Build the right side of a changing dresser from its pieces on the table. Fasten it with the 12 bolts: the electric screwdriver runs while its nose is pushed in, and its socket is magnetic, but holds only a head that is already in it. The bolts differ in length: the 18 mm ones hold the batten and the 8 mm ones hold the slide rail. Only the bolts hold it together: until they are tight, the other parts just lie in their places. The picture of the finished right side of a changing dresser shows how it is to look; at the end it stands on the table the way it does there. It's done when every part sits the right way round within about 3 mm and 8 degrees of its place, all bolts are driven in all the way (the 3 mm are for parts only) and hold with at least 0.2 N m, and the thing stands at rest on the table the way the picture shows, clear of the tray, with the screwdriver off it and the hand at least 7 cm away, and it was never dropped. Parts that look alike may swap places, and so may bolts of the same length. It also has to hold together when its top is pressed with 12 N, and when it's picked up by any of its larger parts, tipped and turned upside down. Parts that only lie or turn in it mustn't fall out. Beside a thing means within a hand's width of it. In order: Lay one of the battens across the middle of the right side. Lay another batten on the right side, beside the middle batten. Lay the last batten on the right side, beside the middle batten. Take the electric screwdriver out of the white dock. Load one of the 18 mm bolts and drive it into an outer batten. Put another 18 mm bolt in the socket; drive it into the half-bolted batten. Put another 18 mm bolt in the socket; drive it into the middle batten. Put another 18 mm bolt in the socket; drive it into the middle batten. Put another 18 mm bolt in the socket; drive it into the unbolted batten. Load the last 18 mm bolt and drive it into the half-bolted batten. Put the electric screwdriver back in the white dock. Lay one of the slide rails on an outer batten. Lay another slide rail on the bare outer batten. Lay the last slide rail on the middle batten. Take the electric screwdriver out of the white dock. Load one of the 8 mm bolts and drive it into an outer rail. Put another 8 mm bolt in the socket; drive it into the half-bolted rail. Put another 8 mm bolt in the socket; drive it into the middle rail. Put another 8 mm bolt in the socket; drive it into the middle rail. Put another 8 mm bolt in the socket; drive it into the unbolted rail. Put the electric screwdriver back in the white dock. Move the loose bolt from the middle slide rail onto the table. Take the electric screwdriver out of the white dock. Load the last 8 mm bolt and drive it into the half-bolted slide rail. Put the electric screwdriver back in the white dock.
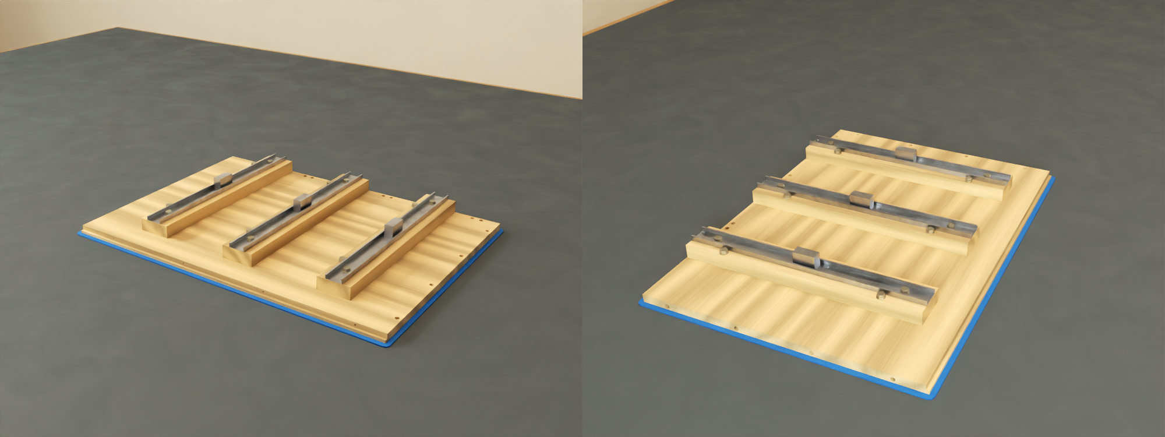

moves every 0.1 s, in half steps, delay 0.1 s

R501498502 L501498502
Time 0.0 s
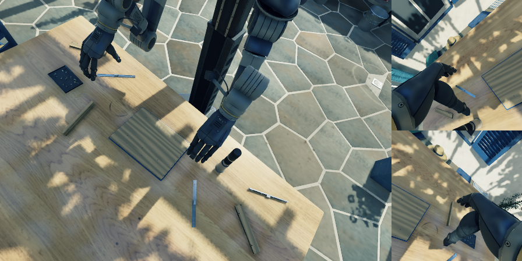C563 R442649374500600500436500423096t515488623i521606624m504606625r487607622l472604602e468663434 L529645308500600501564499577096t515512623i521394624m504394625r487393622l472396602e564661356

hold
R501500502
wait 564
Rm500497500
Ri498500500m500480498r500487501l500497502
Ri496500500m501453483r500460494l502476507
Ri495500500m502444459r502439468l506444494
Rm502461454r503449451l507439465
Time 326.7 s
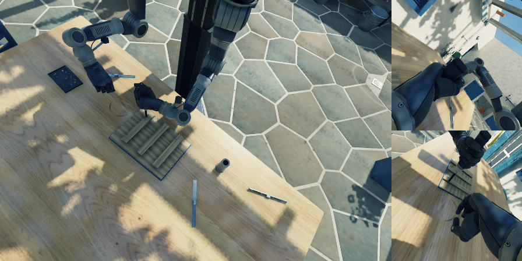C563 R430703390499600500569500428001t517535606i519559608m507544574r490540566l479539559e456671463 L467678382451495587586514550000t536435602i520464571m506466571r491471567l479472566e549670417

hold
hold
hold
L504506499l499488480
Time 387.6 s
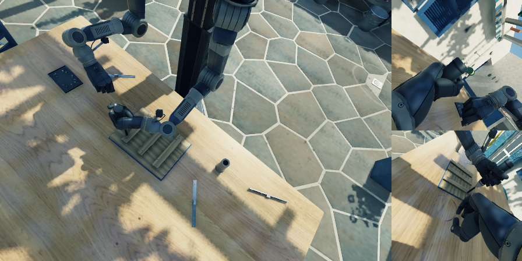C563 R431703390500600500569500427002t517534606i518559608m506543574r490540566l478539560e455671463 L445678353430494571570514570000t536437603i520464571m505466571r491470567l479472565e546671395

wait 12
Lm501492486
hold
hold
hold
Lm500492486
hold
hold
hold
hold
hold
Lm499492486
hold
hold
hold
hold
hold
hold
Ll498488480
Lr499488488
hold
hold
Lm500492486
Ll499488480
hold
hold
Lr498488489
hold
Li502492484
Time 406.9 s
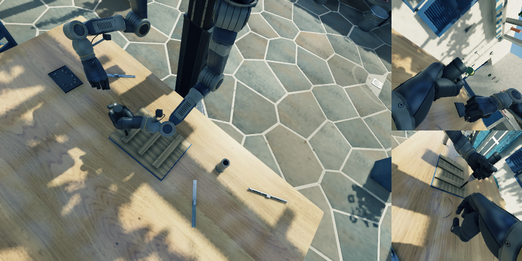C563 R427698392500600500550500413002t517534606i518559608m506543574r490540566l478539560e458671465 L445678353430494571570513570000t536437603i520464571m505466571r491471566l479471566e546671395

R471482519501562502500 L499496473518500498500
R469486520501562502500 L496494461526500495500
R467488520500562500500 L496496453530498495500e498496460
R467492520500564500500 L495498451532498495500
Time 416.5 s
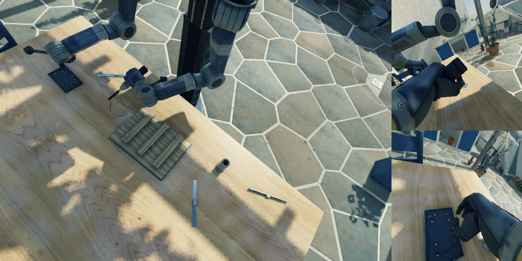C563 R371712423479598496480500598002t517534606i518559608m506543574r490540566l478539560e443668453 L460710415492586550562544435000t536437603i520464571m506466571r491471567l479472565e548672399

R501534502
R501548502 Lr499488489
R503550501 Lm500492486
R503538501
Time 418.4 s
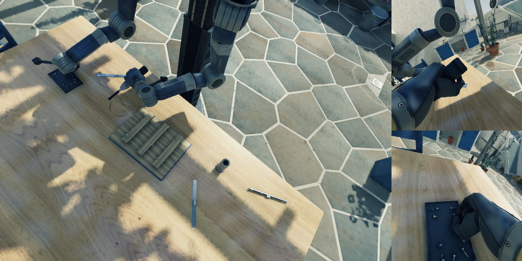C563 R371726424478597497481499598000t517539606i519557608m506543574r490540566l478539560e442667453 L460710415492586550562544435000t536437603i520464571m505466571r491471566l479472565e548671399

Rt500503500i500495500
Rt500499500i499500500
Rt501501499i501497498m500500498r500500499l500500498
Rt501502498i501497498m500500497r500500497l501500497
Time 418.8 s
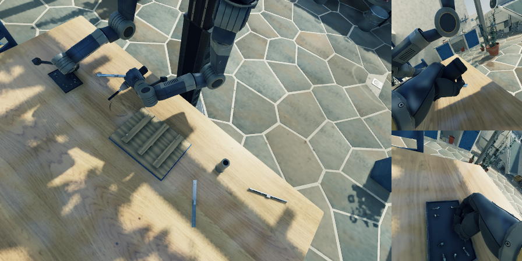C563 R371727423478597496480500598000t517540606i519553608m506543574r490540566l478539560e442667453 L460710415492586550562544435000t536437603i520464571m505466571r491471566l479472565e548671399

Rm500500497 Lr498488489
Rm500500497r500500497l501501497
R503502503m500500497r500500497 Li502492484
R503500503m500500497 Lm501492486
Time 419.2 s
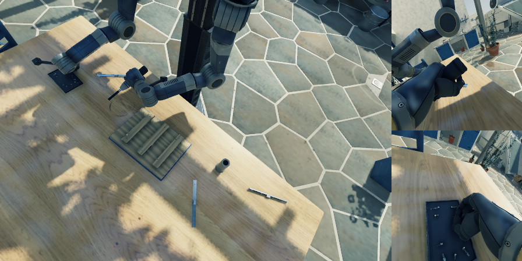C563 R371727423478598496480500598000t518540605i520553607m506543570r490540562l479540556e442667453 L460710415492586550562544435000t536437603i520464571m505466571r491471566l479472565e548671399

R503494503r500501498l500500499
R503486503
R503482501
R503480501t500503499i500497498
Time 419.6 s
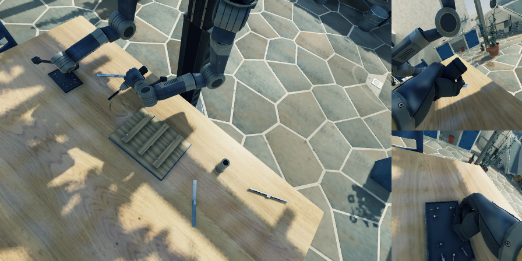C563 R371725423479598496480500598000t518540605i520553607m506543568r490541560l479540555e443667453 L460710415492586550562544435000t536437603i520464571m506466571r491471566l479472565e548672399

R503484501t500504498i500496498m500501499l500501499 Ll498488481
R503492501t501505498m500501498r500501499 Lm500492486
Ri501495497r500501498l500501498
Rt501506497i501494496m500500498
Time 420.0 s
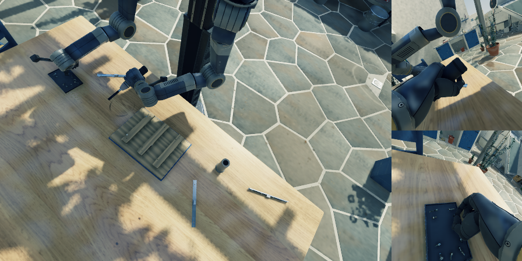C563 R371723424479598496480500598000t517540606i519553608m507544567r490541559l479541554e443668454 L460710415492586550562544435000t536437603i520464571m506466571r491471566l478472565e548671399

Rt501507497i501493496m500500498r499501498 Ll499488481
Rm500501498r499501498l500501499
Rm500501498l500501499
hold
Rr500501499l500500499 Lm499492486l499488480
Rm500500499
R506492498500494500500 L508502505
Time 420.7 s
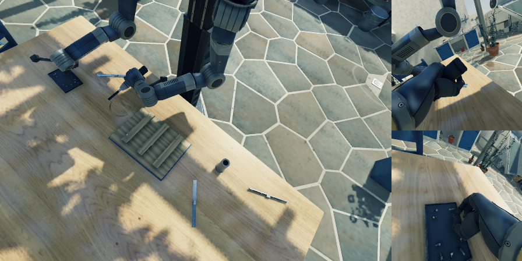C563 R371723423479598496480500598000t517540606i519553608m507545563r490543557l478542551e443668454 L460710415492586550562544435000t536437603i520464571m506466571r491471566l479472565e548671399

R512484493502486499500 L516508514
R522476490504470499500 L529520528l500488480
R531470487506452498500 L541534538i501492484e509492578
R536472483508440499500 L542544540
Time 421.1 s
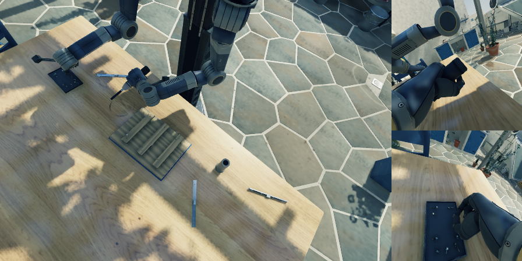C563 R373720422480598495468499595000t517540606i519553608m507545563r490543556l478542551e446669456 L463713418492586550562544435000t536437603i520464571m505466571r491471566l479472565e549671406

R539478479508432499500 L535546532r499487490
R540484475508428497500 L521544518m500492486
R542488474508428497500 L507536502
R544490474508428499500 L501528496
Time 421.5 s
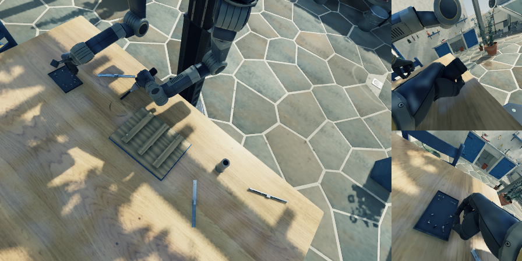C563 R382715417485599492426495567000t517540606i519553608m507545563r490543556l478542551e458671465 L470723425492586550562544435000t536437603i520464571m505466571r491470567l479472565e550669417

R546492473508428499500 L499520496l499488480
R546492475508428499500 L499512498
R546492475508428497500 L500506500
R547494472508428497500 L500504500
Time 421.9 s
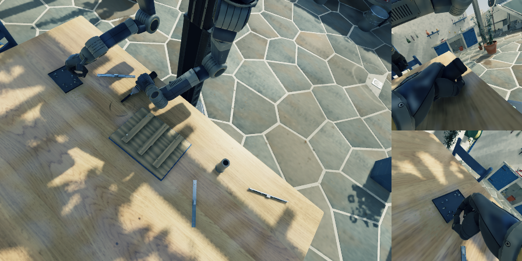C563 R392713411492599492402493518000t517540606i519553608m507545563r490543556l478542551e470671474 L470728424491586550562544435000t536437603i520464571m505466571r491470567l479472565e550670414

R549496470508428499500 Lm501492486
R547498472508428499500 L500500500501500497500r499488489
R547500472508428497500 Lt498497498
R547500470507428495500
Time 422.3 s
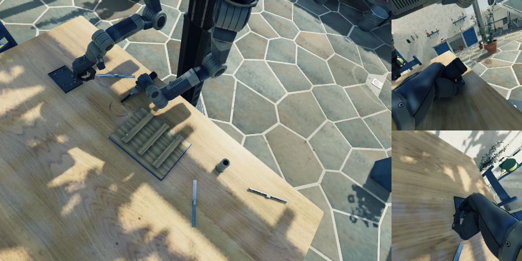C563 R403712404497600495407495463000t517540606i519553608m507545563r490543556l478542551e477669479 L470729424491587549562543434000t536436603i520464571m506466571r491470567l479472565e550670414

R547502470506428494500 Lt497497498r498488489
R547504472504428492500i502492495 Lt497497498
R546506473502428489500 Lt497496498m500492486
R545506471501428485500
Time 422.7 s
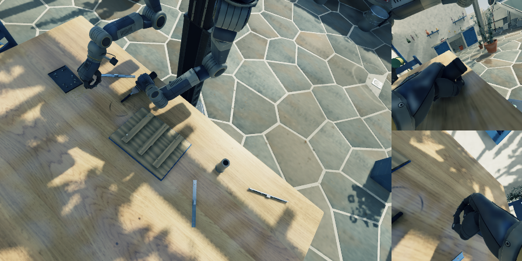C563 R413713398503600500440501420000t518541606i520553608m507545563r490543556l478542551e476670479 L470729424491587549562543434000t535436602i520464571m506466571r491471566l479472565e550670414

R545508471500428483500
R544510474500428481500 Lt498498499
R542510474500428481500 Lt499498500
R542512474500428481500
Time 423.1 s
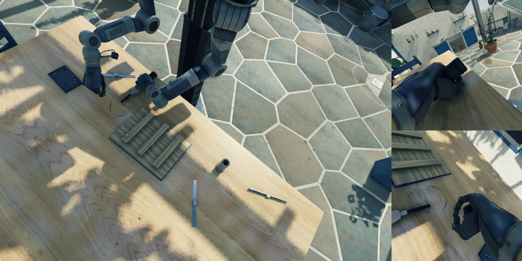C563 R423715392514599505492506401000t517540606i523552608m507545563r490543556l478542551e467671471 L470729424491587549562543434000t535436602i519464571m506466571r491471566l479472565e550670414

R540516475500430481500
R538522476500432483500t502507495
R536526476500436483500 Lt498497498i502492485
R529530481500450487500 Lm499492486
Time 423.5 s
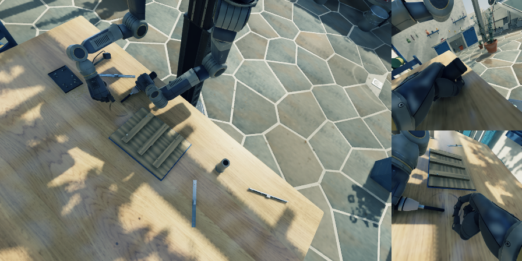C563 R432719386522596515545503411000t517540606i523552608m507545563r490543556l478542551e454671460 L470729424491587549562543434000t536436603i519464571m506466571r491471566l479472565e550670414

R523534487499466492500t503507496
R517530494500480494500 Lt497496498
R508524497
R502516499 Ll499488481
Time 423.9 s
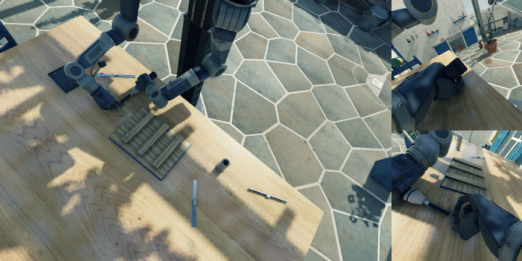C563 R438726383525594522569499428000t517540606i523552608m507545563r490543556l478542551e446668451 L470729424491587549562543434000t535436602i520464571m505466571r491471566l479472565e550670414

R500506500
R501504502 Lt498497499i502492484m500492486
Lt499498499
Lt499499499
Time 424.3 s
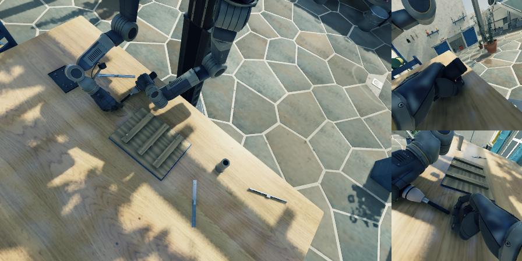C563 R438727383525594522569498428000t518540606i523552608m507545563r490543556l478542551e446667450 L470729424491587549562543434000t535436602i520464571m505466571r491471566l479472565e550670414

Rt502507496
Ri498492494 Lt499498499
Lt498498500
Rt503507497i499492495 Lt498497500
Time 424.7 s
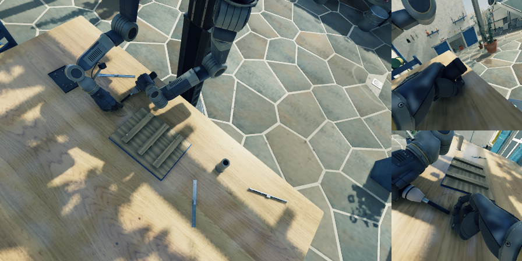C563 R438727383525594522569498428000t518540606i522552608m507545563r490543556l478542551e446667450 L470729424491587549562543434000t536436602i520464571m505466571r491471566l479472565e550670414

R500500500t502506497i501495497 Lt498497499m501492486
Rt502507497m500500501
Lt497496498
Ri501494497
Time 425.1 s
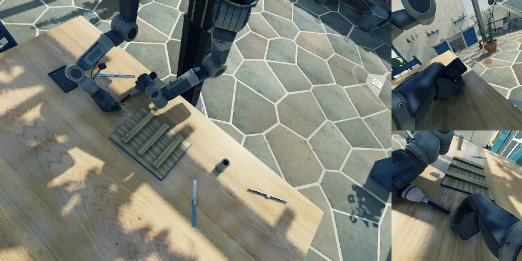C563 R438727383525594522569498428000t520540606i519552607m507545563r490543556l478542551e446667450 L470729424491587549562543434000t536436603i520464571m506466571r491471566l479472565e550670414

hold
Rm500500499 Lt497495498
Rt500507496
Lm500492486
L499498498t497495497
L496498495
L493496492t498497498
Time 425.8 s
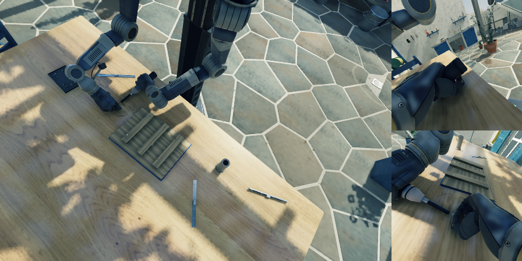C563 R438727383525595522569499428000t520540606i519552608m507545562r490543556l478542551e446667450 L470729424491587549562543434000t535436603i520464571m506466571r491471566l479472565e550670414

L494494489t499498499
L495496491t499499499
L494496496i501492484
L494498494
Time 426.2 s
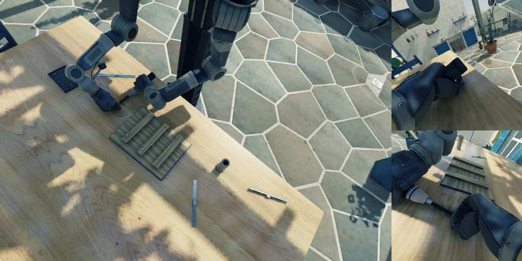C563 R438727383525595522569499428000t519540606i519552608m507545562r490543556l478542551e446667450 L468728422492587549562543434000t536437603i520464571m506466571r491471566l479472565e549671410

L493498492m499492486
R503502503i501494496 L492498490
L494498489
L495496491
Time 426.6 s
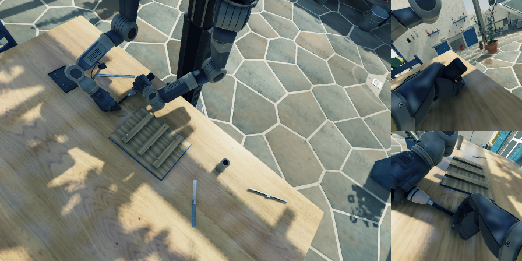C563 R437727383525595521569498427000t519540606i519552608m507545562r490543556l478542551e446667450 L467728421492587549562543435000t535437603i520464571m505466571r491471566l479472566e549671407

L495496491
L495498491
L497496491m500492486
hold
